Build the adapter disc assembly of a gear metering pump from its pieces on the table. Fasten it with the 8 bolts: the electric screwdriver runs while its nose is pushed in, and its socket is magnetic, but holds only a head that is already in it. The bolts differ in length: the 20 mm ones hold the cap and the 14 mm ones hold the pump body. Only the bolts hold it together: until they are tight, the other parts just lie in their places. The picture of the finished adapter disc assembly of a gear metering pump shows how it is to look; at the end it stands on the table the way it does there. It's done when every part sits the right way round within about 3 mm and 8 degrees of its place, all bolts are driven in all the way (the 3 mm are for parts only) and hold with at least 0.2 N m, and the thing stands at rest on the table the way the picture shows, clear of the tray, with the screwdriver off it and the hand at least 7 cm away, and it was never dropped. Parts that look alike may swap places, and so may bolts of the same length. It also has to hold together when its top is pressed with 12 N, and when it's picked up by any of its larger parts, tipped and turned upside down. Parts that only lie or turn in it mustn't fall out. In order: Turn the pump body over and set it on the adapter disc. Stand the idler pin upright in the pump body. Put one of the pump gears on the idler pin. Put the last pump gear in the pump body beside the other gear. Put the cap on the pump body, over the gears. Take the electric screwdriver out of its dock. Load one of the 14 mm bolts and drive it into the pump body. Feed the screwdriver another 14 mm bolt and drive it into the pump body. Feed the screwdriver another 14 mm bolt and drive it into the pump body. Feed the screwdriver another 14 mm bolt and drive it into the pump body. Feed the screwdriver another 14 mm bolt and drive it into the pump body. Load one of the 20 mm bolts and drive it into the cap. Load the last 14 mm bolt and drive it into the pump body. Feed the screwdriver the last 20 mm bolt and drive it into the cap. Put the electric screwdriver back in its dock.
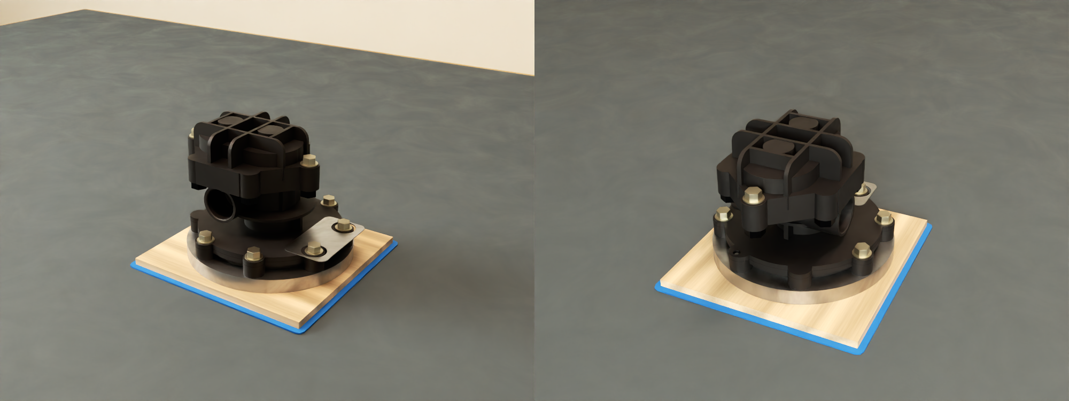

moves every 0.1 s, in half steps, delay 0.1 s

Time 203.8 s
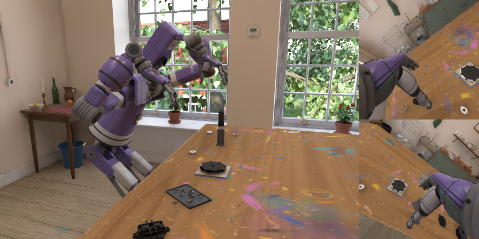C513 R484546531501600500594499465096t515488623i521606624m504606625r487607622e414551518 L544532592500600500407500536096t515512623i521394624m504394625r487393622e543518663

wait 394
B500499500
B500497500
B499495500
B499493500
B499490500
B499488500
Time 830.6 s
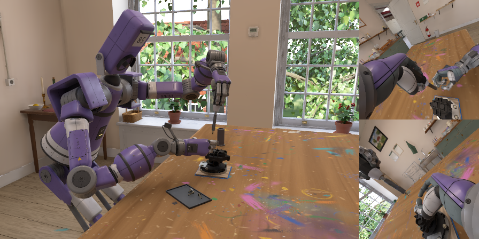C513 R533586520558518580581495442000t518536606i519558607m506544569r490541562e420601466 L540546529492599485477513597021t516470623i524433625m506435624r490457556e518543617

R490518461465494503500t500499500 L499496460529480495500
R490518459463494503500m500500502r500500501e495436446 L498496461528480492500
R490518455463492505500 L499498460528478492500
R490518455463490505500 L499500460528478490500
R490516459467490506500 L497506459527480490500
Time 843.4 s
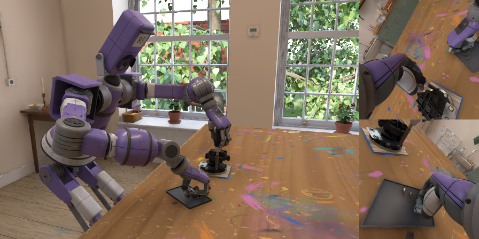C513 R515622473501600500597499524001t518536606i518558608m507544574r490540566e424555440 L540584516505598517438490578021t512470623i522434625m505435624r490457556e519546598

L498500533477498499500
L498500520486500498500t507462481e494506542
L499500508
hold
Lt507461481
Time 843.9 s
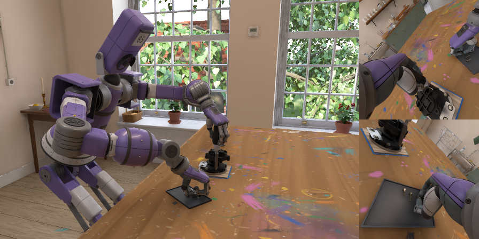C513 R515622474501600500597499524001t518536606i518558608m507544574r490540566e425554441 L539585521506600502437502578021t513470623i522434625m505435624r490457556e518550614

hold
L499496502500500500500
hold
L500498500
Lt507462481
hold
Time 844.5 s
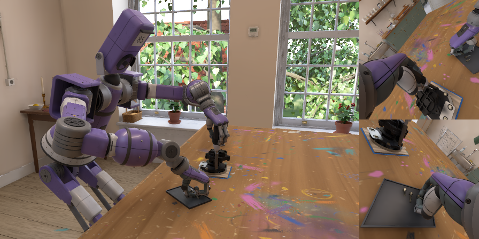C513 R515622474501600500597499524000t518536606i518558608m507544574r490540566e425554441 L539585522506600502437502578021t513470623i522433625m505435624r490457556e518550614

hold
Lt506461481i498522492m500515493
Lt506461480i498523491
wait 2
Lt506461481
Li498522491
hold
Lt506462481
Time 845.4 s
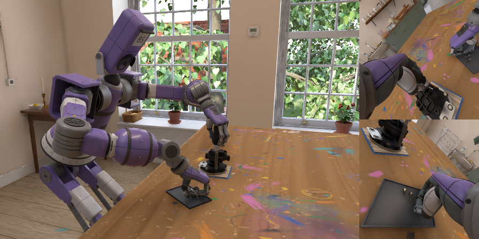C513 R515622474501600500597499524000t518536606i518558608m507544574r490540566e425554441 L539585521506600502437502578021t514470623i523433625m505436624r490457556e518550614

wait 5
Lt507461481
L500504500
L500512500
L500518500
L500522500t506461480
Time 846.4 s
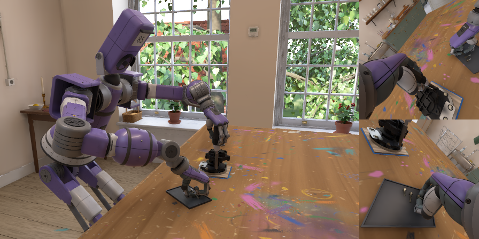C513 R515622474501600500597499524000t518536606i518558608m507544574r490540566e425554441 L539585521506600502437502578021t515470623i523433624m505436624r490457556e518550614

Li497523491
hold
hold
hold
L499514502e496530499
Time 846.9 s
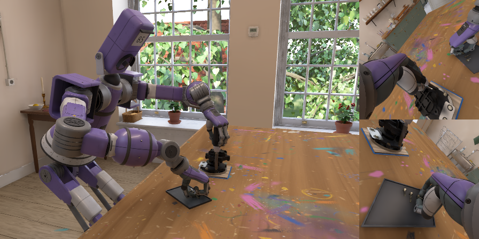C513 R515622474501600500597499524000t518536606i518558608m507544574r490540566e425554441 L539586521506600502438503578021t515470623i522433624m505436624r490457556e518551614

hold
R503502499
hold
R500504500
Lt505461480
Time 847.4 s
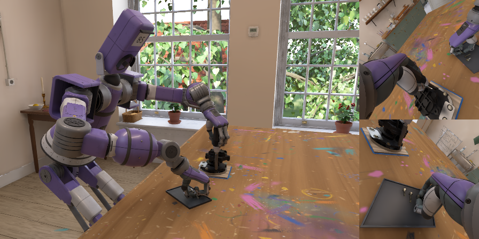C513 R515622474501600500597499524000t518536606i518558608m507544574r490540566e425555441 L539586521506600502437502578021t516470623i522433624m505436623r490457556e517554613

Rt500503499i501497499m500500499r500500499
Rt500505498i501495498m500500497r500500497 Lt504461480
Rt500506497i501495497
R503502499i500496498m500500497r500500497
R503504499m500500497r500500497 L500512500
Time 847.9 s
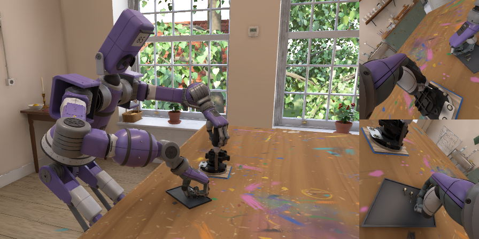C513 R515623474501600500597499524000t518539605i519555606m507544572r490540563e425555441 L539587521506600502438502578021t515470623i521433624m505436624r490457556e517554613

Rm500500497
R500502500t501503499m500500497r500500497
Rm500500497r500501497 L499512502
Ri501496499m500500497
R500504500m500500497r500501498
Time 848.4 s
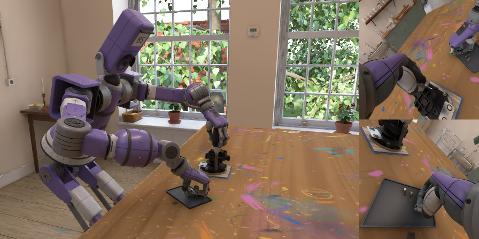C513 R515623474501600500597499524000t518539604i519555606m507544568r490540559e425555441 L539587521506600502438502578021t515470623i521433624m505436624r490457556e517554613

Rt500504499m500500497r500501498
Lt501461480i499524491
Rm500501498r500501499 L499512497t492462480i501526490m501510495
R500504500r500502499 L497512497t489462481m501508496
Li499525491m501512495
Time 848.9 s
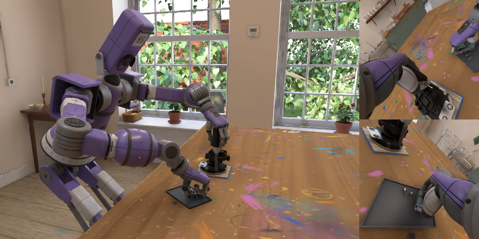C513 R515623474501600501597499524000t518540605i520554606m507544563r490542556e425555441 L539587522506600503437502578020t521470623i521431625m505438623r490457556e517554613

Ri500496498 Lt502462481i497523491m500516493
Lt507463482i496521493
Lt509463482i496520493
Re478584516 L501512503t510464483i496518493m499516493
L501514503
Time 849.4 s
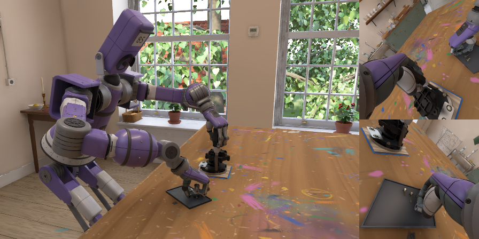C513 R515623474501600501597499524000t518540605i519554606m507545563r490544555e425555441 L539587521506600501438503578020t509469623i525435624m507434624r490457556e517555614

R496504494499502502500t501504499i501496498 Lt510465484m499515494
hold
Lt510465484
Lt510465484
Lt511464484
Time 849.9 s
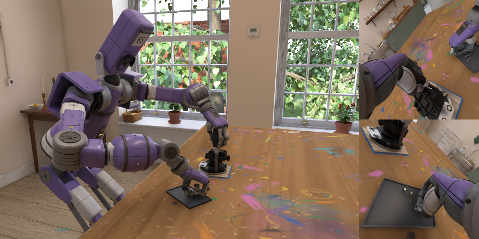C513 R515623474501600500597499524000t518540605i519554607m507545563r490544555e422565443 L539587521506600501438503578020t511470623i525435624m507435624r490457556e517555614

Lt511464483i496519493
hold
Lt510463482i496520492
Lt509461481i496522492m499516493
Lt509461480
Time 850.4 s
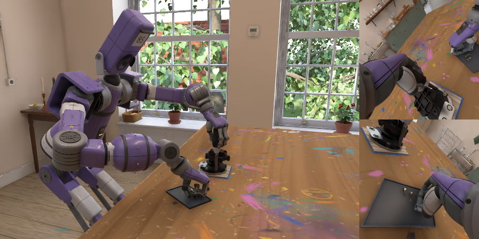C513 R515623474501600500597499524000t518540605i519554607m507545563r490544555e422565443 L539587521507600502438503578021t514470623i525434624m507435624r490457556e517555614

hold
hold
hold
Lt509461480i496523491
hold
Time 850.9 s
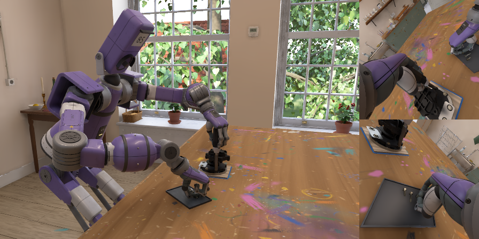C513 R515623474501600500597499524000t518540605i519554607m507545563r490544555e422565443 L539587521507600502438503578021t514470623i525433625m507435624r490457556e517555613

hold
L499508502
L499500502
L500498500
L500500500
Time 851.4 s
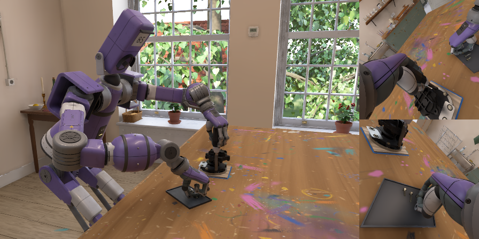C513 R515623474501600500597499524000t518540605i519554607m507545563r490544555e422565443 L539587521507600502438503578021t516470623i525433625m507436624r490457556e517554613

L500500500
R500504500i501495497
hold
hold
R500504500
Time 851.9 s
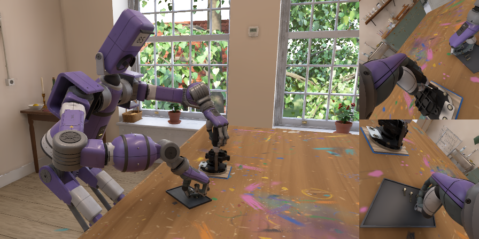C513 R515623474501600500597499524000t518540605i520554607m507545563r490544555e422565443 L539586521506600502438502578021t516470623i525433625m507436624r490457556e517554613

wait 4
Lt508461480
hold
hold
Lm498514493
Lt506461480
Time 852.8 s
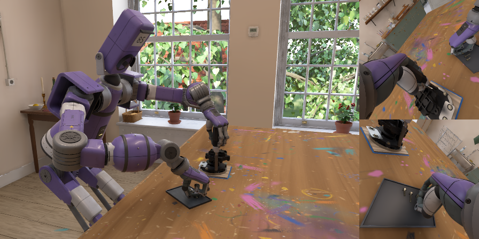C513 R515623474501600500597499524000t518540605i520554607m507545563r490544555e422565443 L539586521506600502438502578021t518470623i525433625m507436624r490457556e517554613

hold
Lt505460480m500512495
L500500500
hold
hold
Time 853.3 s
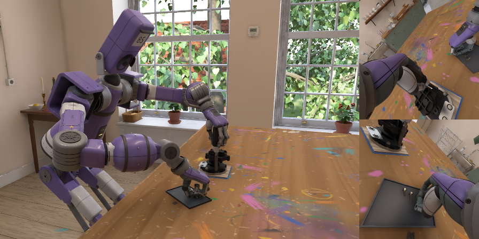C513 R515623474501600500597499524000t518540605i520554607m507545563r490544555e422565443 L539586521506600502438502578020t518470623i524433625m505437623r490457556e517554613

Lt505461480
hold
L500502500t503470488i497518494m500509497
L500500500t501489497i499506499m500503499
L500496500t500501500i500499500m500499500
L501496498501500503500t500501500i500499500
L501496496t500501500i500498500m500498500
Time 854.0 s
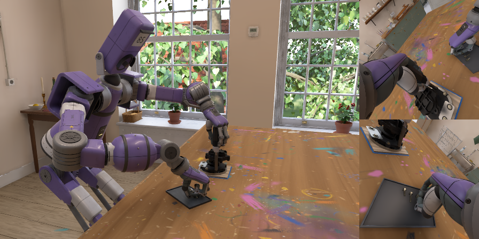C513 R515623474501600500597499524000t518540605i520554607m507545563r490544555e422565443 L539586522506600502437502578024t518472624i524431625m505436624r490457556e517554613

L501496496502500501500t500501500i500498500m500498500
Lt500506500i500495500m500494500r500501502
Rt501503499 L501504498t499512500i500490500m501489501r500501505
L501510498t498510500i500493500r500503507
Li499497500r500502507
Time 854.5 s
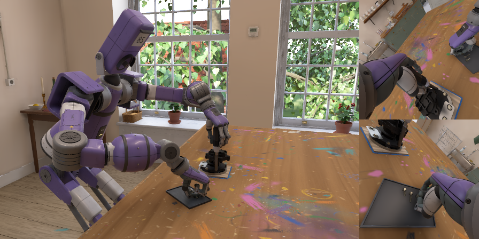C513 R515623474501600500597499524000t518540605i520554607m507545563r490544555e422565443 L539586521505600503437500578041t517480624i524423625m505427624r490458559e518553612

L500504500i499501500
Lt499495500i499503500m500502500r500500504
Lt499490500i500508500m500508500r500500502
Lt500488500i500511500m500511500
Lt500490500i500511500m500511500
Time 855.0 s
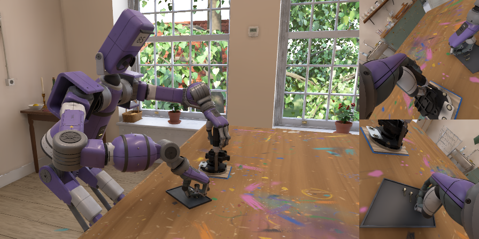C513 R515623474501600500597499524000t518540605i520554607m507545563r490544555e422565443 L539587521505600503438500578035t515477624i524427625m506429625r490460566e518554612

Lt500500501i500502500m500499500
Lt501490497i499504498m500503498r500500499
Lt503472490i498512496m500511495r500500497
Lt505458479i498520493m499520491
Li498520493m499517492r500500497
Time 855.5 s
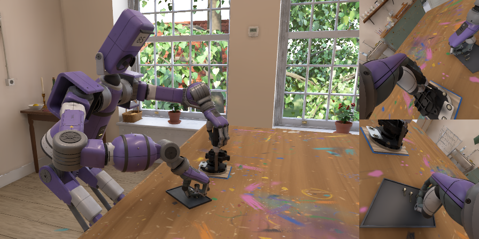C513 R515623474501600500597499524000t518540605i520554607m507545563r490544555e422565443 L539587521505600504437500578022t515471624i523433625m506436624r490460564e518554612

Lt506458479i497523492m499519492r500500497
hold
Lm501518492r500500497
Lr500499497
Lt505460480i498522492m501516492
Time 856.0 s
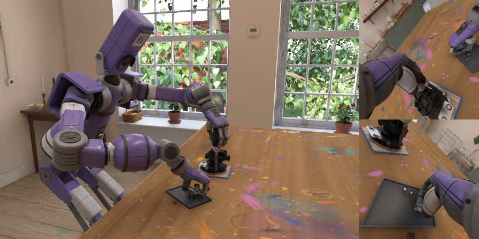C513 R515623474501600500597499524000t518540605i520554607m507545563r490544555e422565443 L539587521505600504437500578020t515471624i523434625m505438624r490460560e518554612

Lt505462482i498520493m500515493r500499497
Lt504464484i498519494m500514494r500499498
Lt504465485m501513494
Lt504466485i498518494r500499499
Lt504467486r500499499
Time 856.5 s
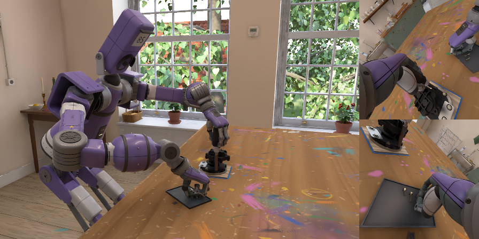C513 R515623474501600500597499524000t518540605i520554607m507545563r490544555e422565443 L539587521505600504437500578021t515471624i523434625m505437624r490458556e518554612

Lt503468486i498517494m500512494
Rt501503500
Lt503469487
Lt504468487
Rt501504499 Lt504467486m500513494
hold
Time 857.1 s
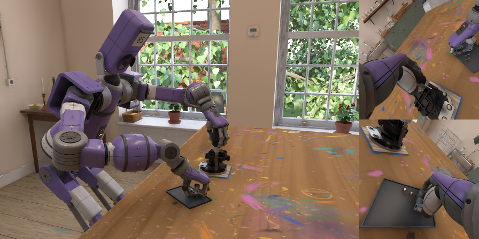C513 R515623474501600500597499524000t518540605i520554607m507545563r490544555e422565443 L539587521505600504437500578021t515471624i524434625m505437624r490457556e518554612

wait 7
L500500500
L501496498
L503490499
L501486498
L501484498
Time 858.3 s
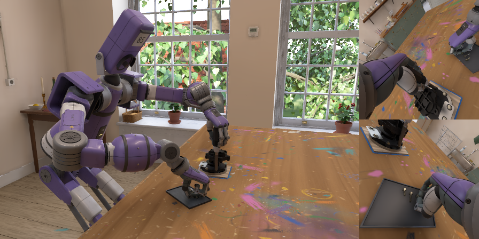C513 R515623474501600500597499524000t518540605i520554607m507545563r490544555e422565443 L539586521505600504437500578021t515471624i524434625m505437624r490457556e518554612

L498488499
Lt504468486
L500498500
hold
Lt504467486
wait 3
R500502500 L500496500
R500486500 L500482500
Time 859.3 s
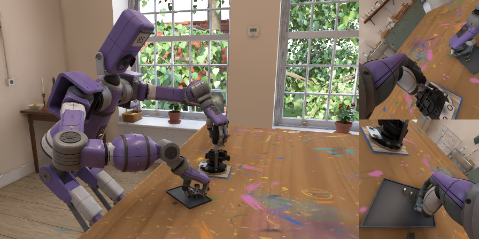C513 R515623474501600500597499524000t518540605i520554607m507545563r490544555e422565443 L539584521505600503437500578021t515471624i524434625m505437624r490457556e518553612

R499464502503502499500 L501462503
R504436508508506494500i500494497 L502438507497496503500
R503418516513508494500 L502418513492494506500e504460508
R506408521515510492500 L505406516491494508500
R509404524516512490500i501495496 L509402518491494508500
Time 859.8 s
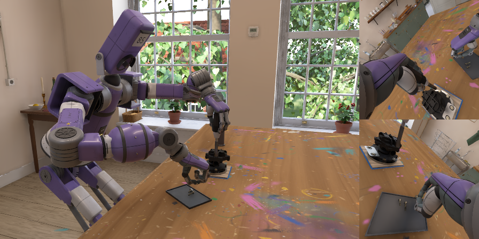C513 R516608476505600507598494519000t519540606i519554607m507545563r490544555e421562441 L540570523502600500435501576021t515471624i524434625m505437624r490457556e518547612

R509404524518512489500e498472493 L509410518489492509500t505468486
R506408525518512489500 L508422521488490511500i497518494
R509424530523514489500 L512448529484486516500
R512450533527516488500 L513480536479484518500t504467486
R515474537530518487500 L515498539478482522500e491518552
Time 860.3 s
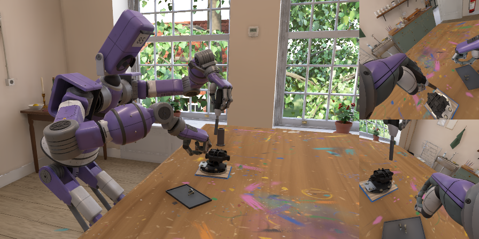C513 R519585484517596524598482505000t519540606i519554607m507545563r490544555e420556440 L542550528491599487428503569021t515471624i523433625m505437624r490457556e518539616

R513494538532518487500 L515500539478482522500
R513502536532516487500 L515500537480484523500
R513504536532516487500 L517500537479484525500
R513504536533516490500 L517502537481484525500
R513504536533516490500 L515502539481484525500
